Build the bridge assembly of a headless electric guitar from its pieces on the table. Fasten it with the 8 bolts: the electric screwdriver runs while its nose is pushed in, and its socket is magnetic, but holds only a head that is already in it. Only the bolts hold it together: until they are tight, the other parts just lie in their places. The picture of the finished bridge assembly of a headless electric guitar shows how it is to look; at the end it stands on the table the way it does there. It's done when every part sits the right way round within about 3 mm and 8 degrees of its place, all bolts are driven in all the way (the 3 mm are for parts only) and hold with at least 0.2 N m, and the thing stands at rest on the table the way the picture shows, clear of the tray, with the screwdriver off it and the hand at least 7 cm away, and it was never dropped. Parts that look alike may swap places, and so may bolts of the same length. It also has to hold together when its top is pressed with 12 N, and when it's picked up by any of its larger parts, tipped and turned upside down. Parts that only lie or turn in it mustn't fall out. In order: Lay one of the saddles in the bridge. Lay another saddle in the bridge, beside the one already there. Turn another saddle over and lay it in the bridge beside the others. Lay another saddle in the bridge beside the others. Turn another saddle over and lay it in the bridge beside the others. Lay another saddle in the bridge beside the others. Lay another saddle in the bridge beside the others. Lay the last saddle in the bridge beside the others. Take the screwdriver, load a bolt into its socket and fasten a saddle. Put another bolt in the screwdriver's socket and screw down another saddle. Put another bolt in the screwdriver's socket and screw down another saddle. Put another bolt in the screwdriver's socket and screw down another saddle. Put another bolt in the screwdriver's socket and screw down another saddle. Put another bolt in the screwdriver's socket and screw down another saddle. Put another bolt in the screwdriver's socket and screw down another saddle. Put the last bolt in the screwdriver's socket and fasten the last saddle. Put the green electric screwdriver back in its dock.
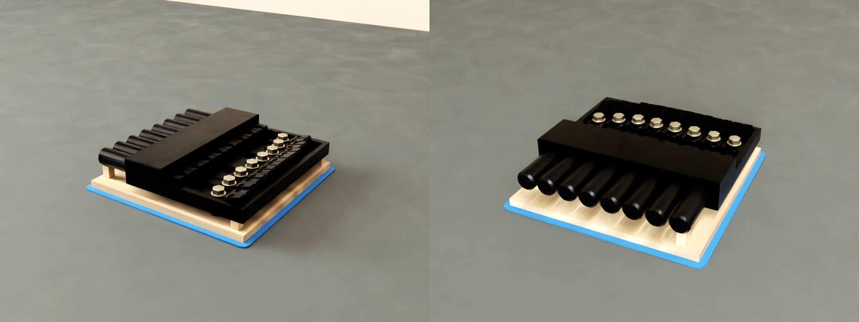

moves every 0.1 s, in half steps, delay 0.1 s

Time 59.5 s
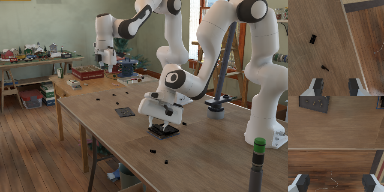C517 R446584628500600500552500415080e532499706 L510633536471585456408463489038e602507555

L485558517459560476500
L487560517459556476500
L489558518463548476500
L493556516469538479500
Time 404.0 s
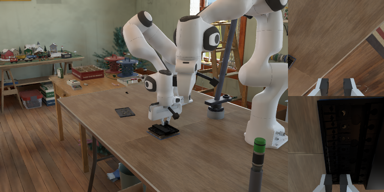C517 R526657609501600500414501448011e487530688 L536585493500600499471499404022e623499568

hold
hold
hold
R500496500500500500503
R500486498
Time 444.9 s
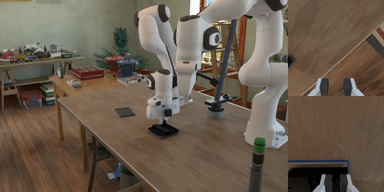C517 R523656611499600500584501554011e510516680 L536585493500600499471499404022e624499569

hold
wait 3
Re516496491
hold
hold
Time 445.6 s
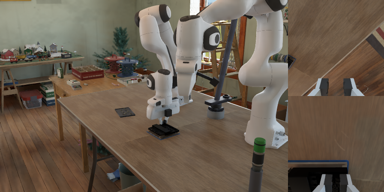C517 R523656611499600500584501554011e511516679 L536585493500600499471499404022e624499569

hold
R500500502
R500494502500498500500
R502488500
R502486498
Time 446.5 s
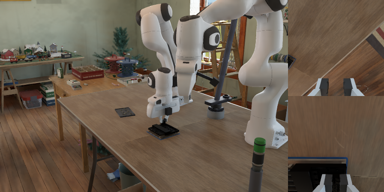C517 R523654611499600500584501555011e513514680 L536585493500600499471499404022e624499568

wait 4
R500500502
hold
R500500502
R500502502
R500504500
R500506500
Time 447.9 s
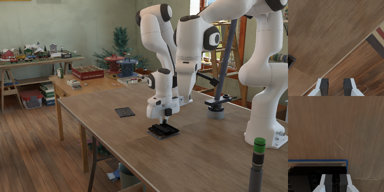C517 R523656611499600500585501553011e513515679 L536585493500600499471499404022e624499569

R500504500500498500500
R498504502
R498504502500498500500
R500504502
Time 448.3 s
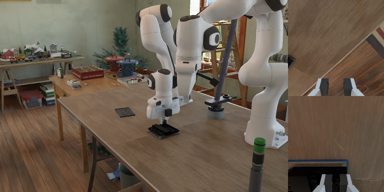C517 R523656611499600500584501554011e512515679 L536585493500600499471499404022e624499569

R500504500
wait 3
Re516498491
hold
hold
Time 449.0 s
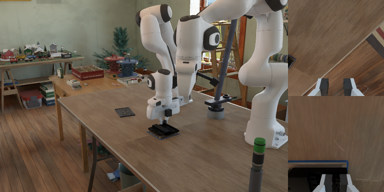C517 R523656611499600500584501554011e514515678 L536585493500600499471499404022e624499568

hold
R500498500
R502494498
R500488498500498500500
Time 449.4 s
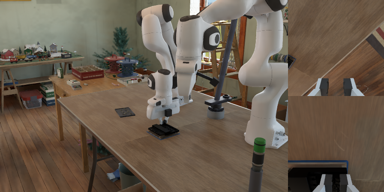C517 R523656611499600500584501554011e515515678 L536585493500600499471499404022e624499568

R500488500
R498492500
hold
hold
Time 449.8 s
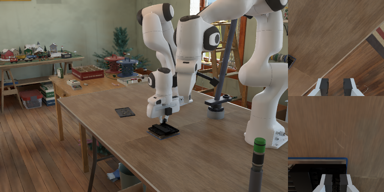C517 R523654611499600500584501555011e515514680 L536585493500600499471499404022e624499568

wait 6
R500502502
R500504502
R500506500
R500504498500502500500
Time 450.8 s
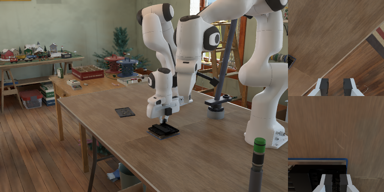C517 R523655611499600500584501555011e515514679 L536585493500600499471499404022e624499569

R500504498500504500500
R502504498500504500500
R502506500
R500506500
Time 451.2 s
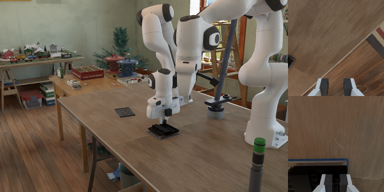C517 R523656611499600500585501553011e515514678 L536585493500600499471499404022e624499569

R500504502500496500500
R500504502
hold
R500504502
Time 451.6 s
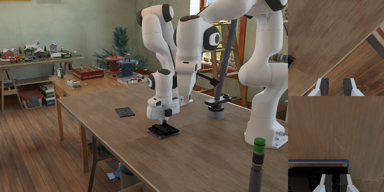C517 R523656611499600500584501554011e515515678 L536585493500600499471499404022e624499569

hold
hold
hold
hold
Re510500492
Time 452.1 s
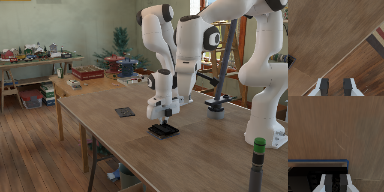C517 R523656611499600500584501554011e515515678 L536585493500600499471499404022e624499569

hold
hold
R500500502
R500494502
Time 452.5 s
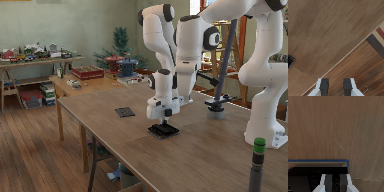C517 R523656611499600500584501554011e516515678 L536585493500600499471499404022e624499568

R500488502
R500486500500498500500
R500490500
hold
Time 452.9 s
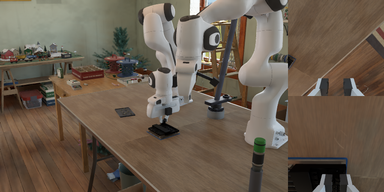C517 R523654611499600500584501555011e517513679 L536585493500600499471499404022e624499568

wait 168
R498502500
R498504500500502500500
R498506500
R500506500
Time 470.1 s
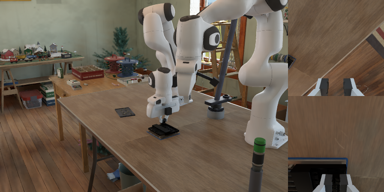C517 R523654611499600500584500554011e517513679 L536585493500600499471499404022e624499569

R500506500
R500506498500502500500
R500506498
R500504500
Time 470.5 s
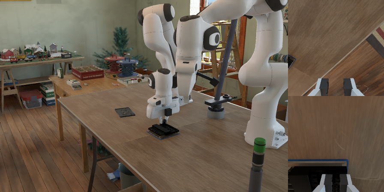C517 R523656611499600500584500554011e516514678 L536585493500600499471499404022e624499569

R500504500
R500504500
R500502500500498500500
R502502500
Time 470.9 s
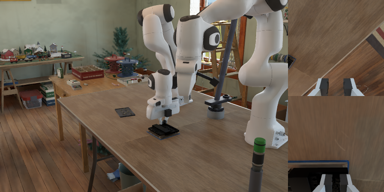C517 R523656611499600500585500553011e516515678 L536585493500600499471499404022e624499569

R502502500500498500500
R502502500500498500500
R500502500500498500500
R500502500500498500500
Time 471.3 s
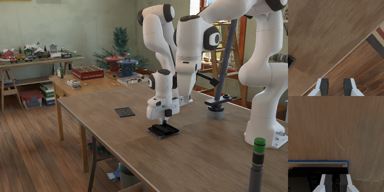C517 R523656611499600500584501555011e516515677 L536585493500600499471499404022e624499569

hold
hold
R500504500
R500504500500502500500
hold
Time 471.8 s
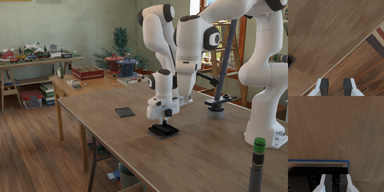C517 R523656611499600500583501555011e516515677 L536585493500600499471499404022e624499569

R500504502
hold
hold
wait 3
Re514496497
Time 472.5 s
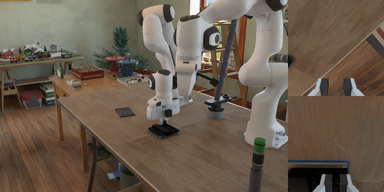C517 R523657611499600500584501555011e516515677 L536585493500600499471499404022e624499569

hold
hold
hold
hold
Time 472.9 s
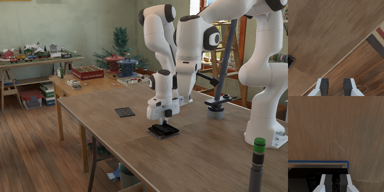C517 R523657611499600500584501555011e518515677 L536585493500600499471499404022e624499568

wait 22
R498500500500502500514
R498500500500502500508
hold
hold
R500494500500500500503
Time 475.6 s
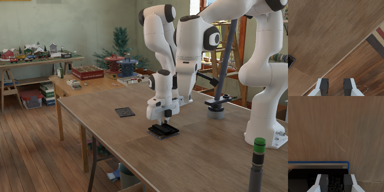C517 R523657611499600500584501554019e517515677 L536585493500600499471499404022e624499569

R500486502
R500480502
R500476500
R500482500
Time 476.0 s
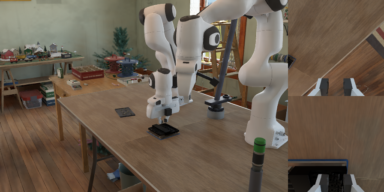C517 R523655611499600500584501554022e518513679 L536585493500600499471499404022e624499568

R500490500
hold
hold
hold
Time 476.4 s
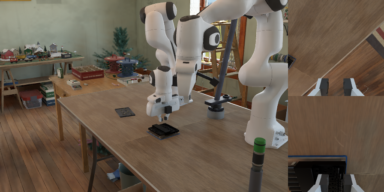C517 R523652611499600500584501554022e519511681 L536585493500600499471499404022e624499568

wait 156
R496500506 L500496500
R489500514502500502500 L500490500
R477498525504502502500 L506486494500506500500
R462496539504504502487 L517486487500512500540
R450494554506506502500 L533492477500522500540
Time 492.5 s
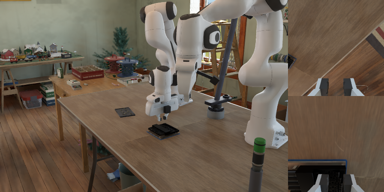C517 R521652614498600502584501554022e520511682 L537584493500600499470499405022e624499569

R443496566508508502500 L551502466500534500540
R437498570510508502500 L568512453500544500538
R433502573510508502500 L578520443500552500500
R431502575510508502500 L586524441500556500500e506498494
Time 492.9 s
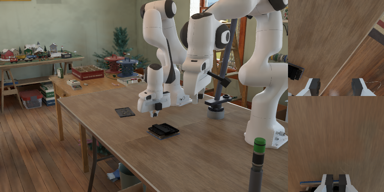C517 R509651627497600507587499550008e520507688 L547584486500600500448500415055e626499570

R429502581510508504500 L590526444500556498500
R429502581510508504500 L590524444500556498500
R431500583510510504500 L588524444500556500500
R433500581510510504500 L586524443500556500500
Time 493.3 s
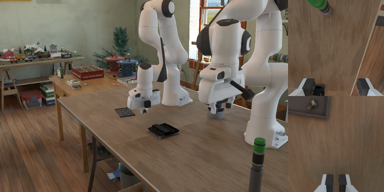C517 R494652644495599513589498545008e519506694 L565589474500600500417500444064e628498568

R433500577510508504500 L586522443498554500500
R431500573510508504500 L578526447498550500500
R431500573510508506500 L566530455498542500500
R429500571508508506500 L547534466500530498500
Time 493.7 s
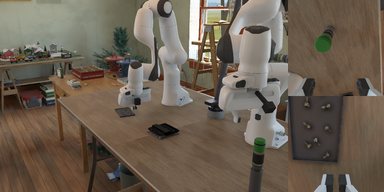C517 R480652660494598520592498539008e517505699 L583594462499600500402499481064e630498563

R429500569508508504500 L529532477500518498500
R435502563508508504500 L513528486498510498500
R444508558508506504500 L504522494
R456512546506504504500 L500512498500500500500
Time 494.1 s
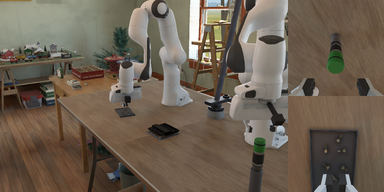C517 R465652675492596526594499534008e513506703 L590600456500600500400500498064e631498556

R471516535506504502500 L500504500
R483516519
R494516510
R498510502500500502500
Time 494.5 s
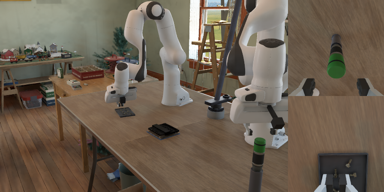C517 R459655683491595530595499531008e507508704 L590602456500600500400500498064e631498555

hold
hold
hold
hold
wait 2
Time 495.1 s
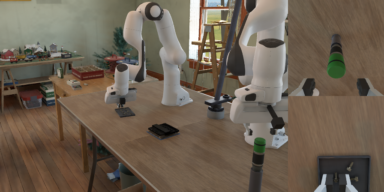C517 R458656683490595530595500531008e506509703 L590602456500600500400500498064e631498555

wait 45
R500502500 L500508500
R500508500 L498516498
R500514500 L498530500
R500518500 L500538500
R502516500 L500542500
